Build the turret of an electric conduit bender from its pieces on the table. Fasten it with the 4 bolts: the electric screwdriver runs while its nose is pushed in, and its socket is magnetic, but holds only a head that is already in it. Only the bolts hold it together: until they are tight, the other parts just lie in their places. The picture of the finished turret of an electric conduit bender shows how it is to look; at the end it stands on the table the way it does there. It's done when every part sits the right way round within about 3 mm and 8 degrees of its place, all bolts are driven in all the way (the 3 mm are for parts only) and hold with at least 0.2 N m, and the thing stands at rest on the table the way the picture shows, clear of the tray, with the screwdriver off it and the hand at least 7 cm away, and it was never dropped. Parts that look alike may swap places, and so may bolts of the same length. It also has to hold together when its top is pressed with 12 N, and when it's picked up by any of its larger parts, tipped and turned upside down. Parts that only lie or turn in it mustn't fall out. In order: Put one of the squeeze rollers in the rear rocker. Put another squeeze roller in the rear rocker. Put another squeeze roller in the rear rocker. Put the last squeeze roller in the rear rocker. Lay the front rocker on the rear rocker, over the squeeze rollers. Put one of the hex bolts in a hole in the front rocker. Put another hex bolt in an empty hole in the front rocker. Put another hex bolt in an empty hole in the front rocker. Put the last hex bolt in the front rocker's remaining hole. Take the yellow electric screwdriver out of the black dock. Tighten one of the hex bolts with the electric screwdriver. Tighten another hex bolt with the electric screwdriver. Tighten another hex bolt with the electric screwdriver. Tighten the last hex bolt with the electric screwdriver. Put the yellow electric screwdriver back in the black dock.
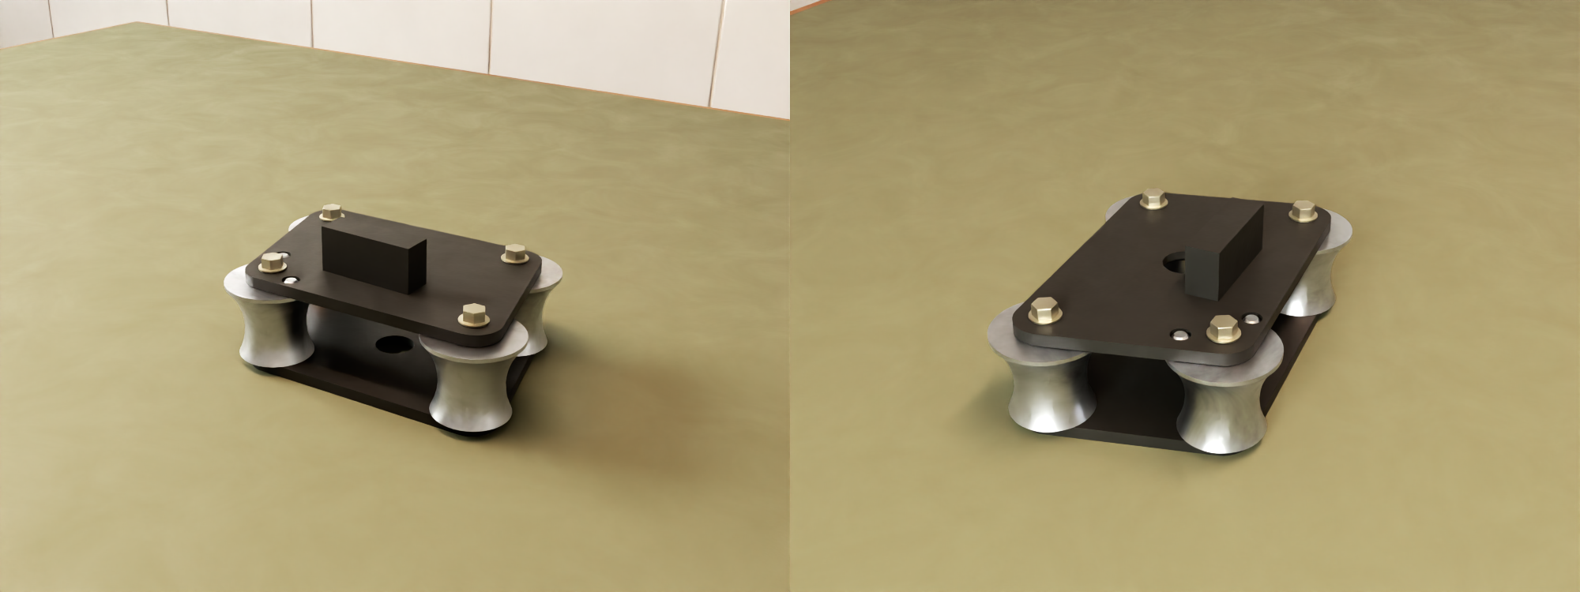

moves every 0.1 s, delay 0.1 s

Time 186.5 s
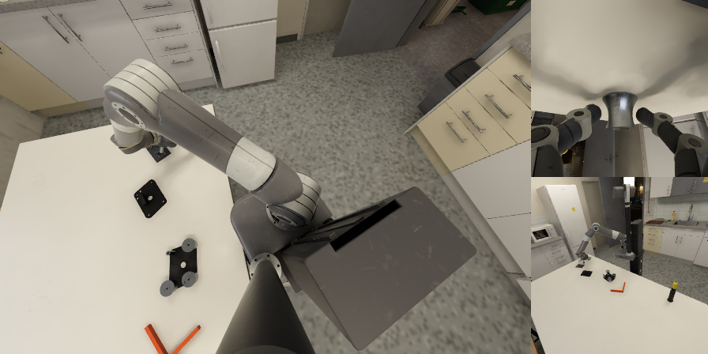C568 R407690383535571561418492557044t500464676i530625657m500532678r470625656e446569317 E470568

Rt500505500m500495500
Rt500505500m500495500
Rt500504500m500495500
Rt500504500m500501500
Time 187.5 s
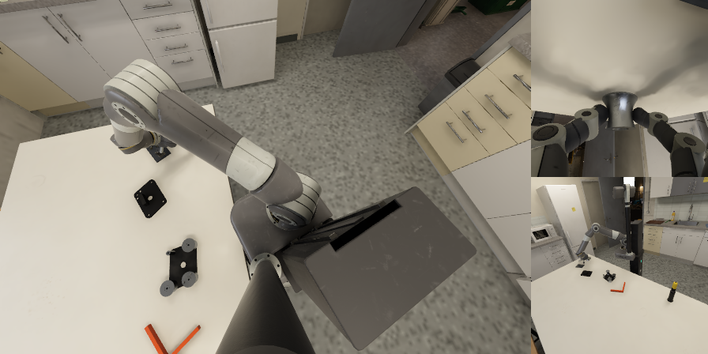C568 R407690383535571561418492557029t500474676i530623659m500525678r470624658e446569317 E470568

Ri500492506r500492506
Rt500520492i500492506m500471488r500492506
Ri500492506r500492506
Ri500492505r500492505
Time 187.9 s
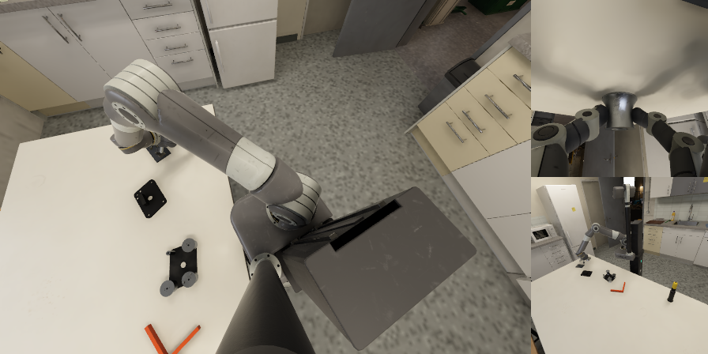C568 R407690383535571561418492557026t500475675i530613666m500524677r470614666e446569317 E470568

Rt500519493i500492505r500492505
R500498500i500492505r500492505
R500491500499499501500i500492505r500492505
R501485500497498503500i500492504r500493504
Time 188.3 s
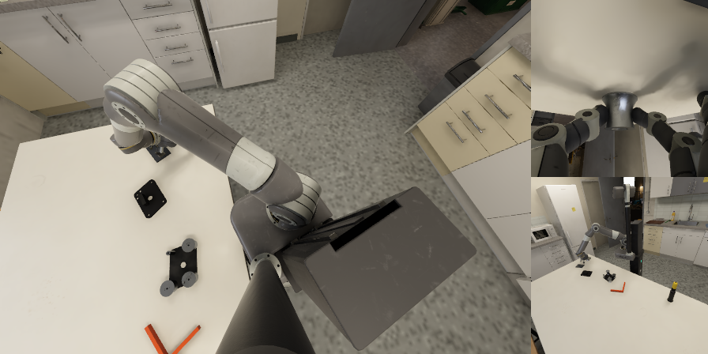C568 R407690383535571561418492557026t500475675i530604672m500524677r470604672e446569317 E470568

R503486501490497509500i500495502
R503492503483495515500i500497501
R504496504479494519500i500497501r500498501e547468525
R504497503476493521500e548472523
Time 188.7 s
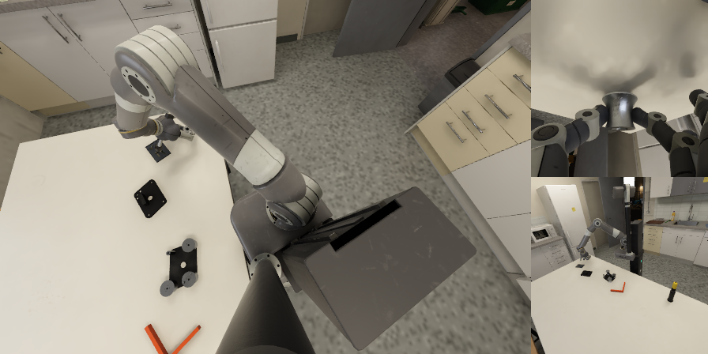C568 R407686383519586548416489553026t500475675i530597675m500524677r470599675e457558322 E470568

R503497503477493521500e546480525
R503497505479495519500r500499500e543490529
R503498505479496517500e542500534
R503498505479496517500r500499500e542507539
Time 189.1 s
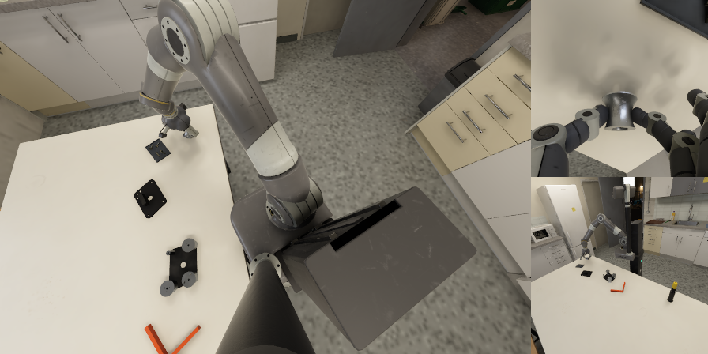C568 R407686382489598518415482550026t500475675i530595676m500524677r470597676e476550332 E470568

R503499505478496517500r500497501e542514541
R503499505477496517500e541523543
R502501504474496518500e543535548
R502500505473497519500
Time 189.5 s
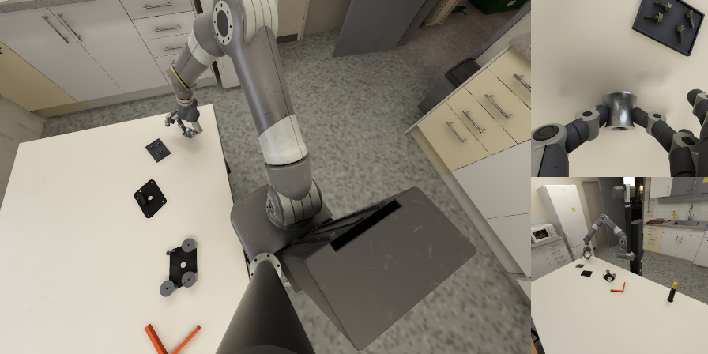C568 R408686382466593485417478551026t500475675i530595676m500524677r470595676e493555349 E470568

R502500506473497518500
R502501504475498515500
R501502503479499512500
R501503502485499509500
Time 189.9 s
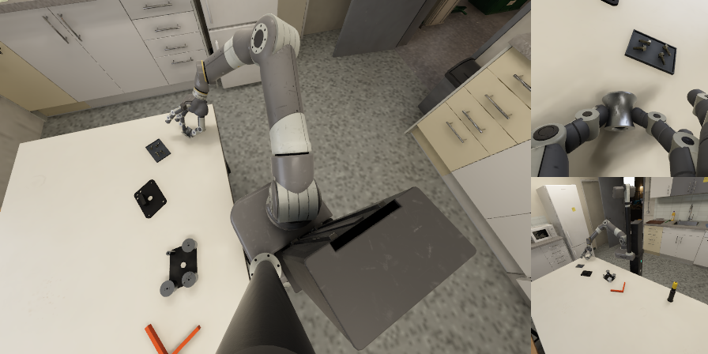C568 R408685382448570452420479556026t500475675i530595676m500524677r470594676e508576367 E470568

R501507501490499506500
R501511500494500503500
R500512500
R500508500
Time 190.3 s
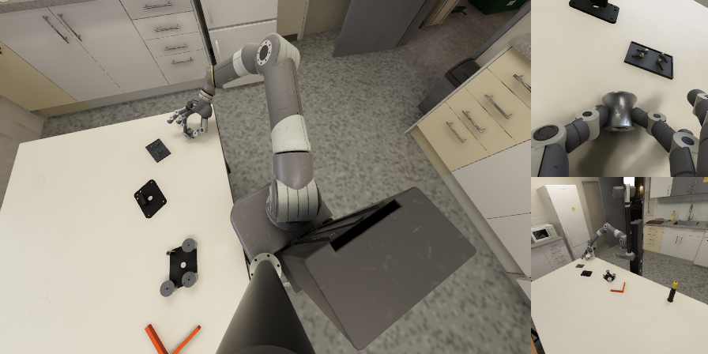C568 R408689383444559443421481558026t500475675i530595676m500524677r470594676e511590373 E470568

hold
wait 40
R500503499t500511497m500484495
Rt500501500m500498500
Rt500499500m500501500
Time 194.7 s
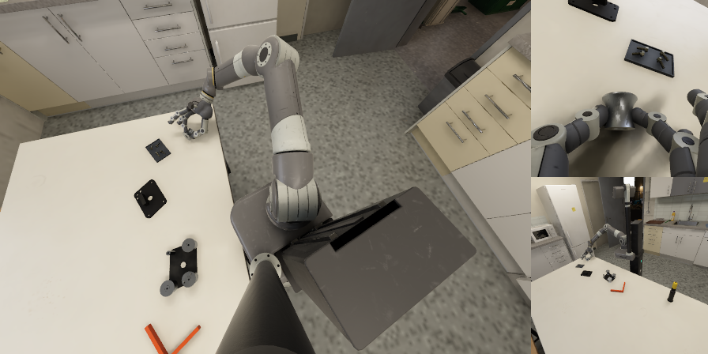C568 R407689383443559443421481558026t500475675i530595676m500524678r470594676e511591373 E470568

Rt500497500m500502500
Rt500496500m500502500
Rt500492500i500507497m500506500r500507497
Rt500490500i500518490m500508499r500518490
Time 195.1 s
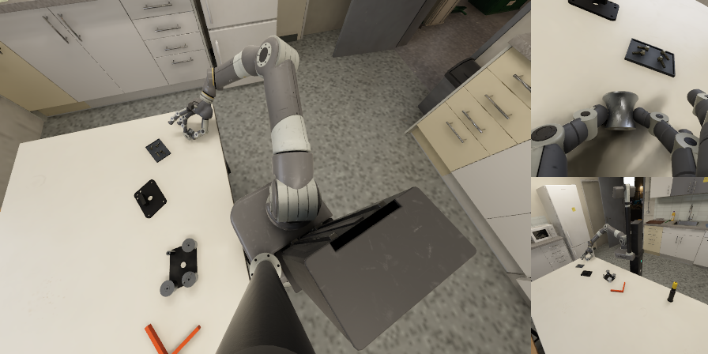C568 R408690383443559443421481558033t500472675i530595676m500528678r470594676e511592373 E470568

Rt500489501i500520488m500506500r500523486
Rt500490501i500517488r500518488
Rt500491501i500513490r500513490
R501501499502500499500t500492501i500509493r500508493
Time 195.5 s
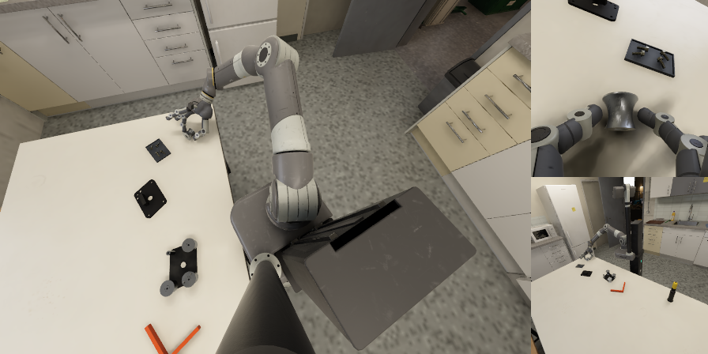C568 R407690383443559443421481558047t500464675i530616663m500535678r470617663e511591373 E470568

R500500499506500497500t500493501r500506495
R500499498511501493500i500503498
R500497498517503489500
R499496497522503485500
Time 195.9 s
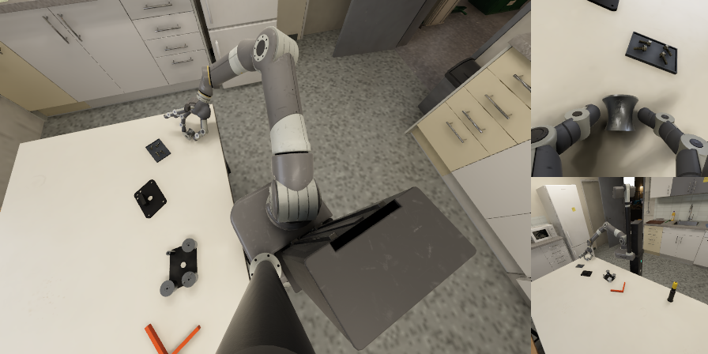C568 R407690382447570451420480557050t500462675i530625657m500535678r470624657e509585371 E470568

R499496496525504482500t500496501
R497495496525505481500
R498495497525504481500t500499501e458460453
R497496497524504482500t500503500e460472456
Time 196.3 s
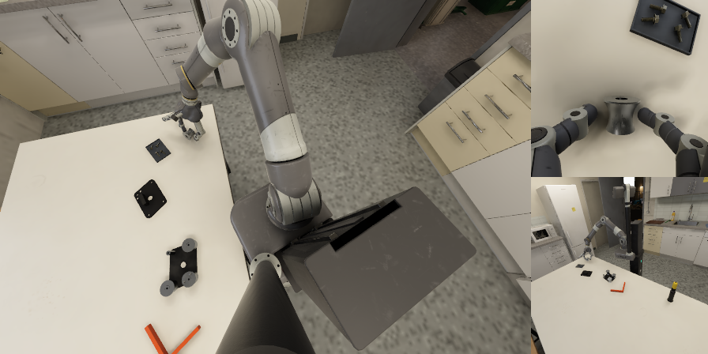C568 R408689383467593483419482556053t500458676i530624657m500535678r470624657e495561355 E470568

R497498496524504482500t500505500e458480456
R496498495524503482500e456487457
R496500496524503482500e455496459
R496502497525502482500e455504462
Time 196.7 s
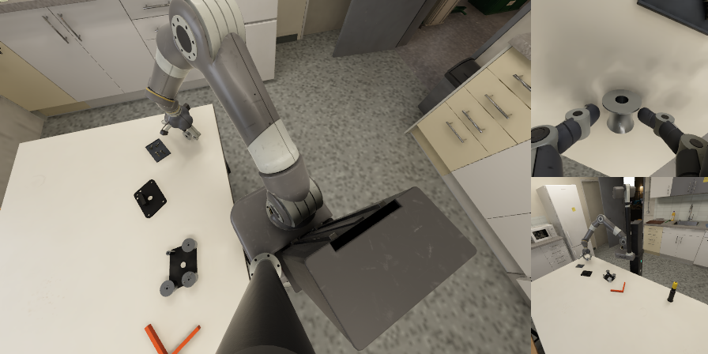C568 R408689383493598518418484555050t500462676i530624657m500535678r470624657e478552337 E470568

R496503496526501483500e456511466
R497503496526500484500
R497503497523500486500
R497503497519500488500
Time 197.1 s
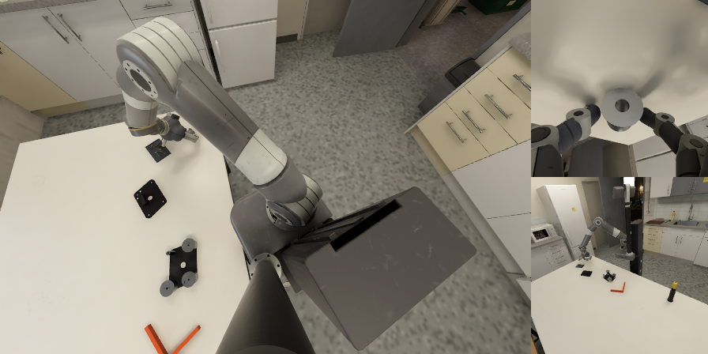C568 R408690383515584551415485550049t500463676i530624657m500535678r470624657e459556322 E470568

R498503498514500491500
R499502499510500493500
R500501500506500496500
hold
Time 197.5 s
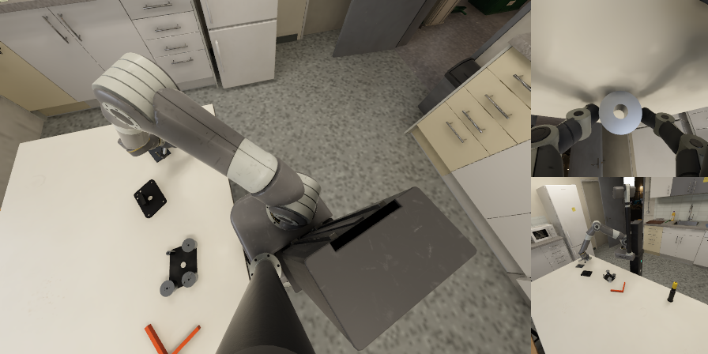C568 R407690383525571565413486548049t500463676i530624657m500535678r470624657e448563312 E470568

hold
hold
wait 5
R501501500t500505499m500496500e500501503
Rt500506499m500495500
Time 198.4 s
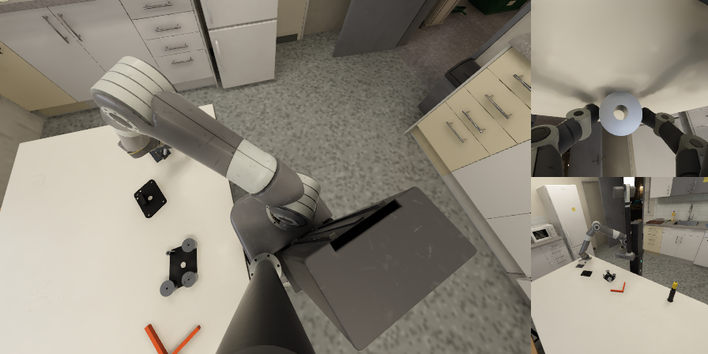C568 R407690383525571566413486548049t500463676i530624657m500535678r470624657e447564311 E470568

Rt500506500m500495500
Rt500505500m500495500
Rt500505500m500495500
Rt500505500m500495500
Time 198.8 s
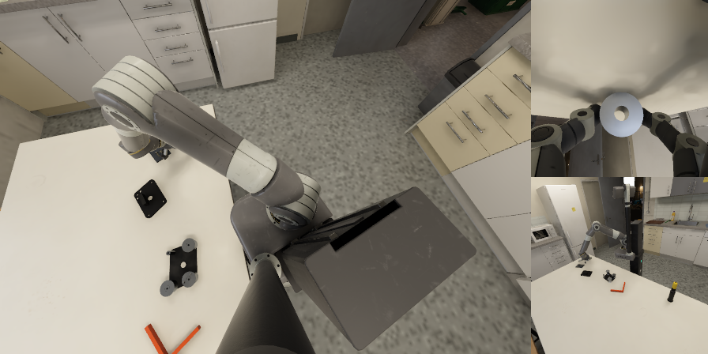C568 R408690383525570566413486548038t500468676i530624657m500529678r470624657e447564312 E470568

Rt500505500m500495500
Rt500505500m500495500
Rt500506498i500499501m500489497r500498502
Rt500513495i500495504m500478491r500494505
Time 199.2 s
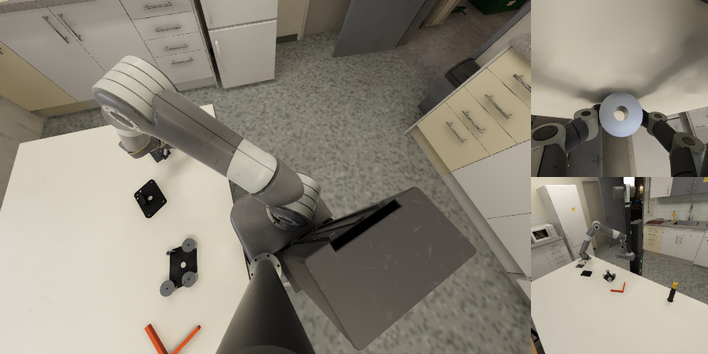C568 R408690383525570566413486548030t500473676i530624657m500526679r470624657e447564312 E470568

Rt500519492i500491507m500469486r500493506
Ri500492507m500471487r500492506
Rt500520492i500492506m500470487r500492506
Rt500519493i500492506r500492506
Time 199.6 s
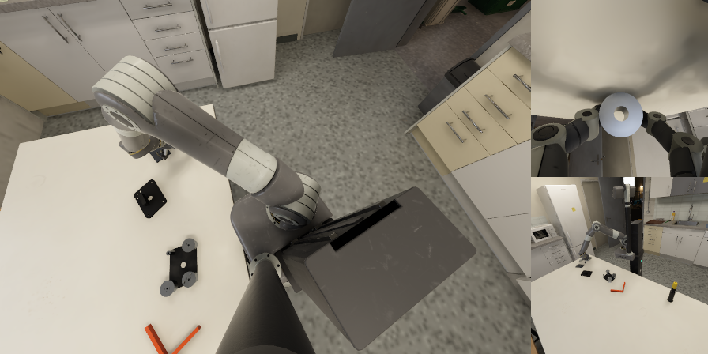C568 R408690383525570566413486548026t500474675i530617663m500524678r470618663e447564312 E470568

Ri500492505r500492505
Ri500492505r500492505
Ri500493504r500492505
Ri500493504r500492505
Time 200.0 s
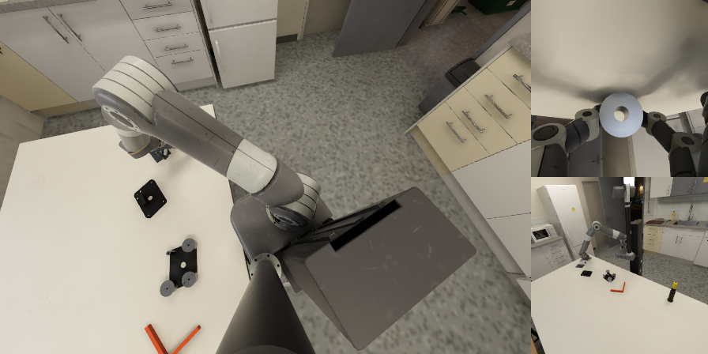C568 R408691383525571566413486548026t500474675i530607670m500524678r470608669e447564312 E470568

Ri500494503r500492504
Ri500495503r500493503
Ri500496502r500495502
Ri500496502r500496502
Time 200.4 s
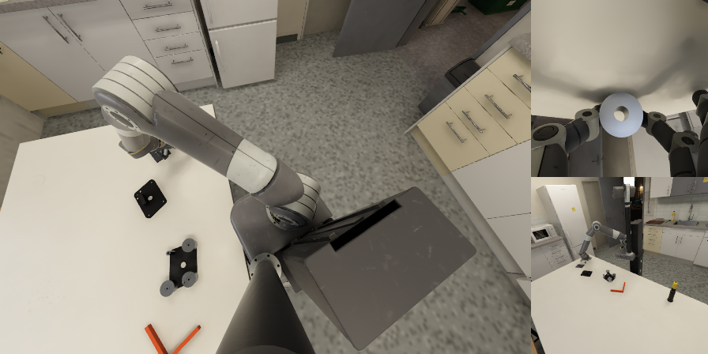C568 R408690383525571566413486548026t500474675i530600674m500524678r470598675e447564312 E470568

Ri500498501
Ri500498500
hold
Ri500498500
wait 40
R500492499
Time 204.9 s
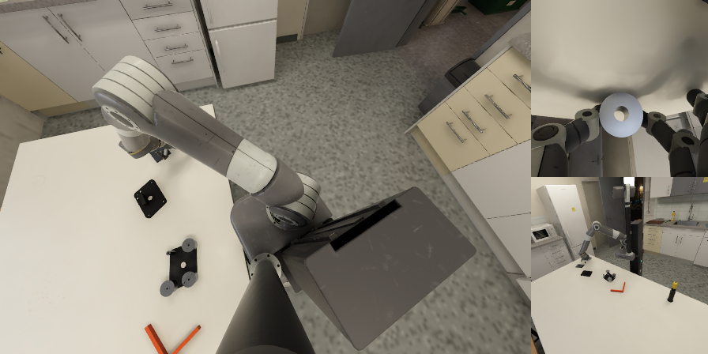C568 R408690383525571566413486548026t500474675i530594676m500524678r470594676e447564312 E470568

R500482499m500469487
R501469492498498501500
R502461482495494503500
R503466467492489505500
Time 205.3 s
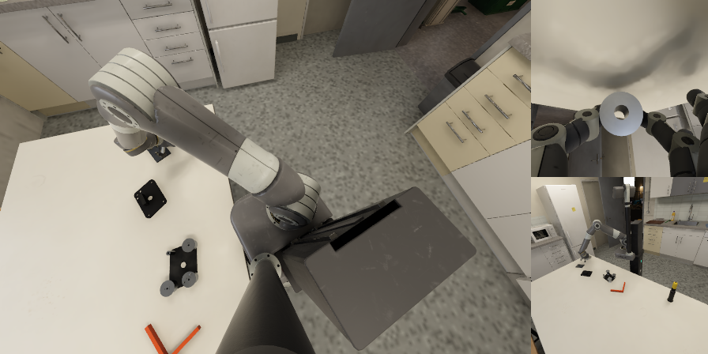C568 R408683381524571566412486546026t500474675i530594676m500524678r470594677e451559310 E470568

R504479455488485505500
R504488449485483505500
R503492448484482505500
R503494448484482504500
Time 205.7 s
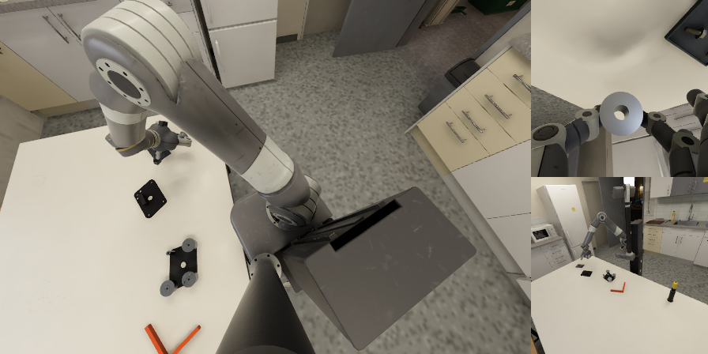C568 R408673363504583556405486529026t500474675i530595676m500524678r470594676e468541306 E470568

R502495448483482502500
R502494448482482501500
R502494449482482500500m500470487
R501494449483481499500
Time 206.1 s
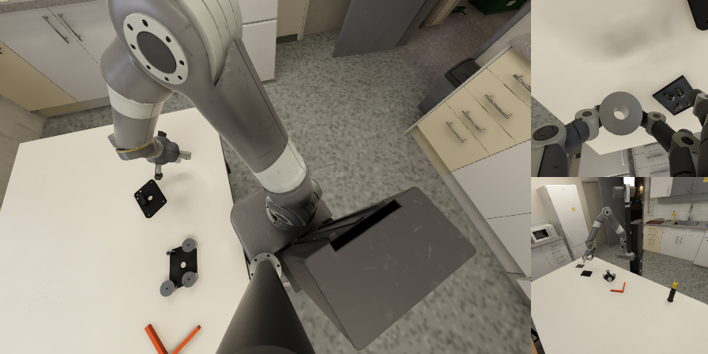C568 R408671339488594533401486504026t500474675i530595676m500524678r470594677e483532304 E470568

R500494448482481498500
R500494448482482496500e511502518
R500495449483482495500
R500495448483481494500
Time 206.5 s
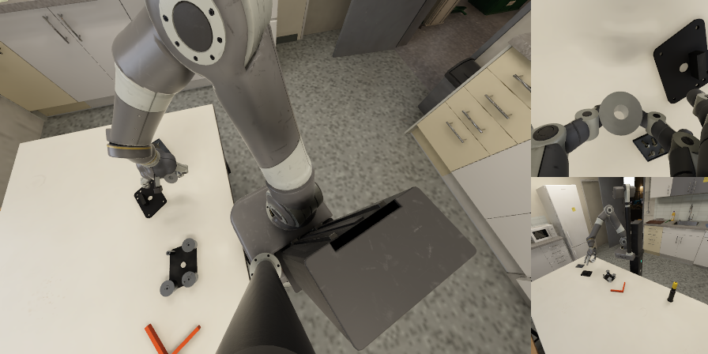C568 R409669314486599505403487479026t500474675i530595676m500524678r470594677e490530307 E470568

R500495448483481493500
R500495448484481492500
R499496448485481491500
R499496447485481490500
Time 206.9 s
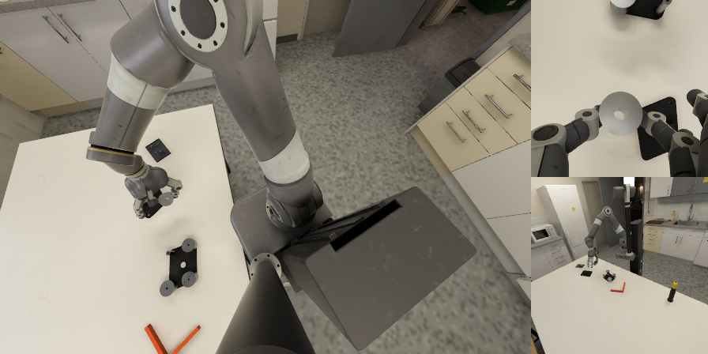C568 R410667290498598480412489454026t500474675i530595676m500524678r470594677e486535316 E470568

R499495447486481489500
R499495447488481488500
R499496446489481487500
R499500452490483488500
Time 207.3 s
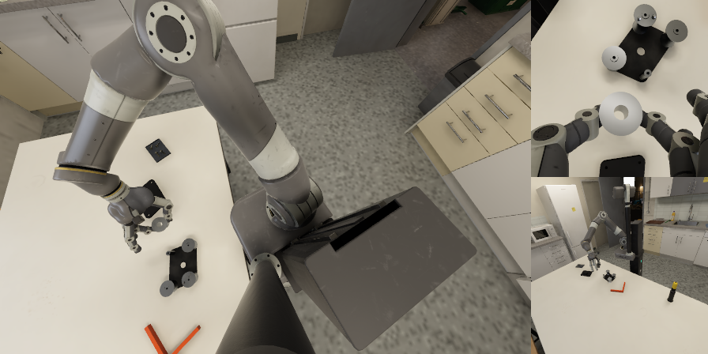C568 R411664266522591465427492432026t500474675i530595676m500524678r470594677e471546321 E470568

R499504460492486489500
R500510471495490492500
R500516480497493495500
R500519489498496497500
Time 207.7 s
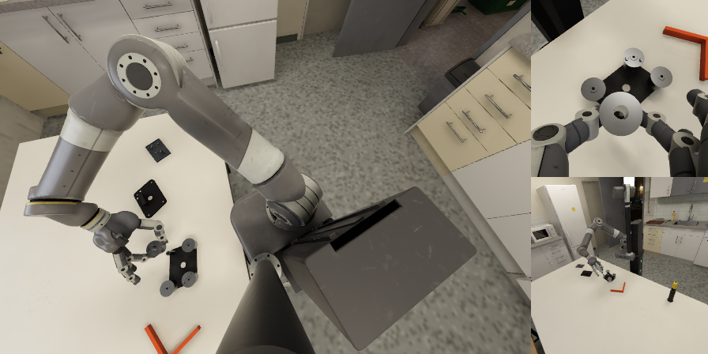C568 R412666248545581462443494418026t500474675i530595676m500524678r470594677e454560318 E470568

R500520494
R499518498499499500500
R500514499
R500508500
